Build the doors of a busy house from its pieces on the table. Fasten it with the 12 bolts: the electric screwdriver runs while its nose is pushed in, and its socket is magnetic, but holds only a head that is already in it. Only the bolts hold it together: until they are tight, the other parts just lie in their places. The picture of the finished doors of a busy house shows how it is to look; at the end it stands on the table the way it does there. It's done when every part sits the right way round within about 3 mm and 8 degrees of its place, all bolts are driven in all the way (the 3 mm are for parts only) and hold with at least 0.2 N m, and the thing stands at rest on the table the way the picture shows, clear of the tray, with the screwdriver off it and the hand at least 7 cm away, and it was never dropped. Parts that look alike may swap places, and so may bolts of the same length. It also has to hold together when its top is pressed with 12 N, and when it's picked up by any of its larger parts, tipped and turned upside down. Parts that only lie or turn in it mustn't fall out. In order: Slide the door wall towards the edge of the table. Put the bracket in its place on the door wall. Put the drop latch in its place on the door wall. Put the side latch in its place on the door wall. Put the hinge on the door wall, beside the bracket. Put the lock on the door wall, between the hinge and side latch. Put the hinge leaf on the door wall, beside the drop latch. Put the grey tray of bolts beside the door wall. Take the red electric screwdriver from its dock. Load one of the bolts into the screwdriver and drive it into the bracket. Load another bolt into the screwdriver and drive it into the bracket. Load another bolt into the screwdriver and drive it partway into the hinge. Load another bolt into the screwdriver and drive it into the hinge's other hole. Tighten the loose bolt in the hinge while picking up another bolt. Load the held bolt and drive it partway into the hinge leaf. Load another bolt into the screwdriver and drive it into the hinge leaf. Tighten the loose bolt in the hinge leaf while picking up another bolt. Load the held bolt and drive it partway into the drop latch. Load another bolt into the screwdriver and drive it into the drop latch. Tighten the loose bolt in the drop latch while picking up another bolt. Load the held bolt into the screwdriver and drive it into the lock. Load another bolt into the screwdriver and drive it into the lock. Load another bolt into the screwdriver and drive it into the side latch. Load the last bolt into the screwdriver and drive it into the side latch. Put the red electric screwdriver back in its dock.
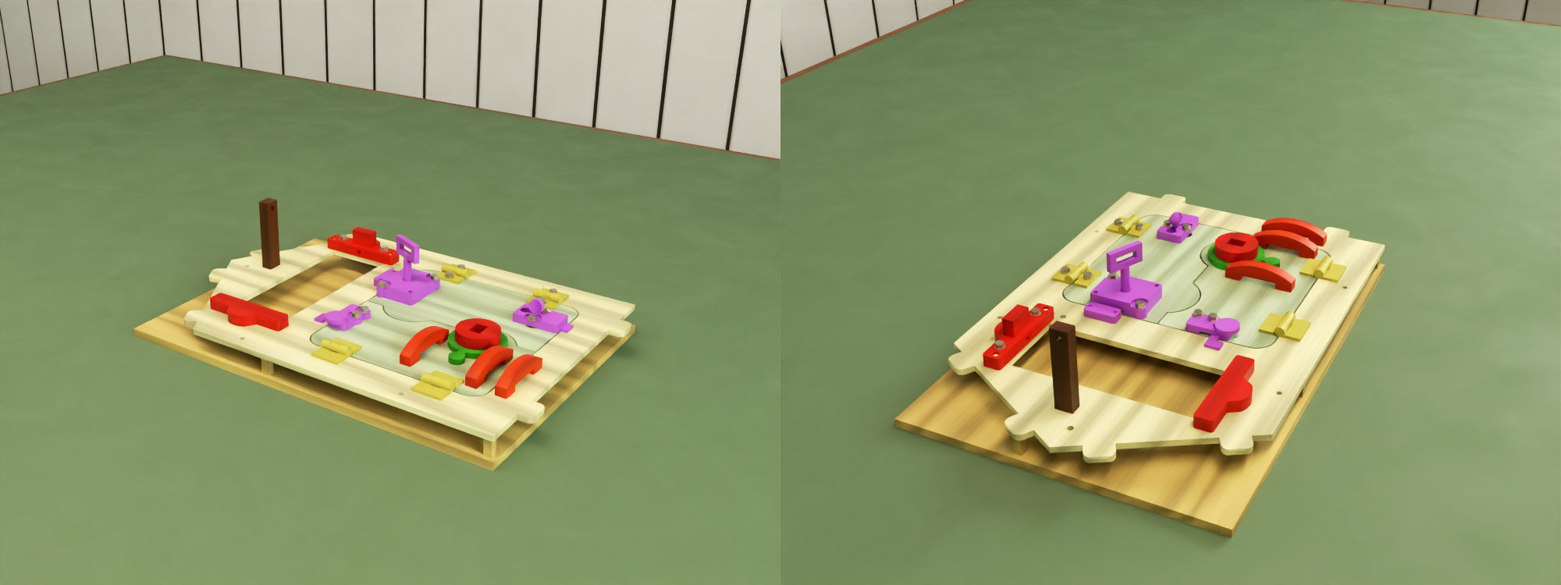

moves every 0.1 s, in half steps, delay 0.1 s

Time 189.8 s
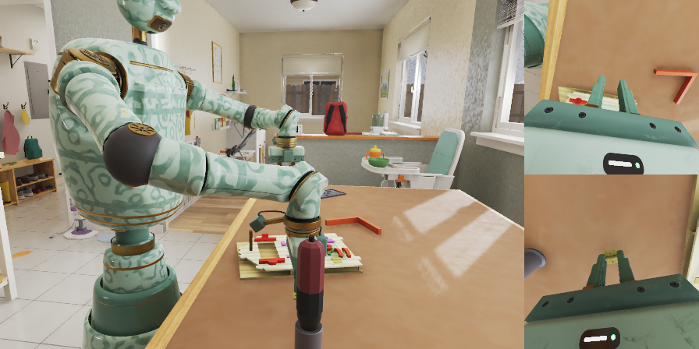C512 R520594402500600501497499600021e453522379 L521570527500600500600500510024e492516593

hold
hold
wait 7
R499488506 L501500512
R501474512 L501502526
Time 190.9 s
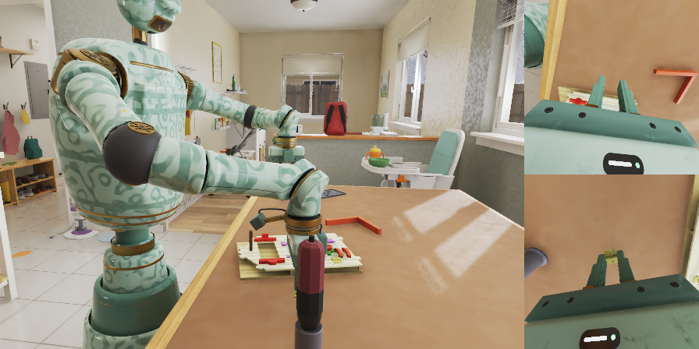C512 R520594402500600501497499600021e453522379 L521570527500600500600500510024e492516593

R502456528500496500500 L502506554
R501444545500488500500 L505510576
R504450570500472500500 L507514594
R507466587500456500500 L507516604500500500508
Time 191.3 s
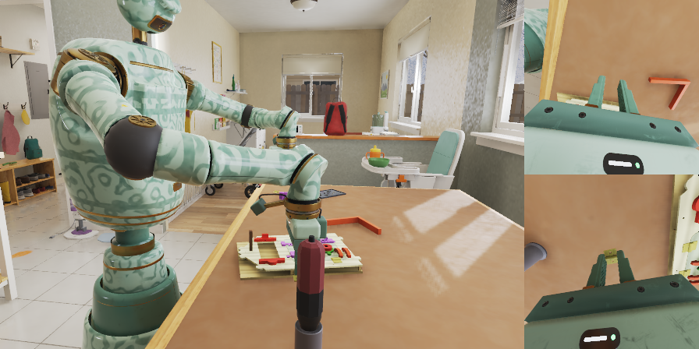C512 R520586408501600501494499600021e455519379 L522572537500600500600500510024e487516600

R508484598500442500500 L506514606
R507492604500436500500 L507514608500500500520
R504498606500432500500 L506514609
R503498609500430500500 L506514609
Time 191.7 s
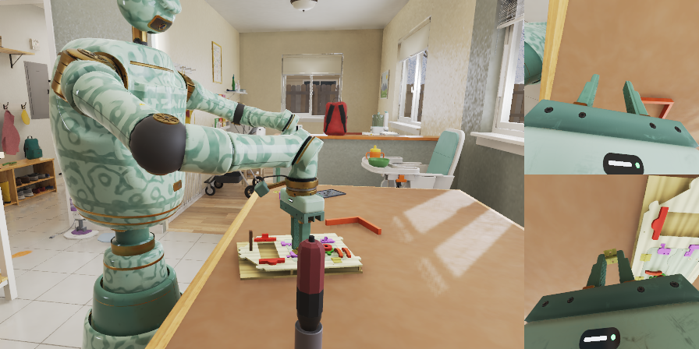C512 R522581427500600501457499590021e462519386 L524575558500600500600500510045e476513613

R503498609500430500500 L505516608
R505498608500432500500 L506516606
R504498606502432499500 L505516608
R502498604502432499500 L504514610
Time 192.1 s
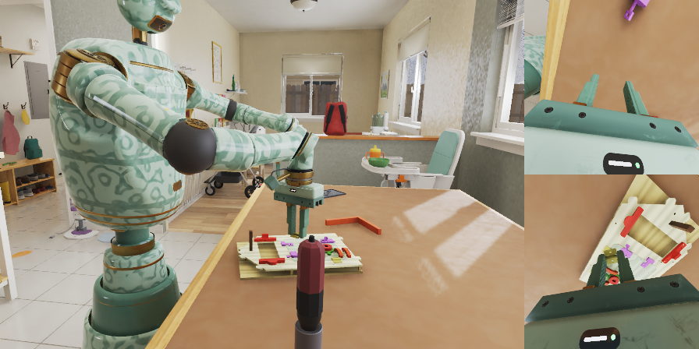C512 R523581450499600501419499558021e471522399 L526579581500600500600500510045e467509621

R501498605501432497500 L501518603
R501500605499432498500 L502524590
R502514597499442498500 L504526567
R504532584500454500500 L503522544
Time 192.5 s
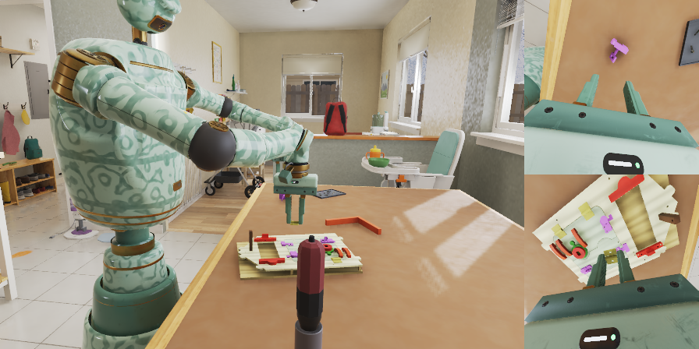C512 R524581472499600500401499513021e477523416 L526583602499600499600501510045e461507624

R502548564502472499500 L499512520
R502556542502488499500
R500552522
R498544508 L500500500
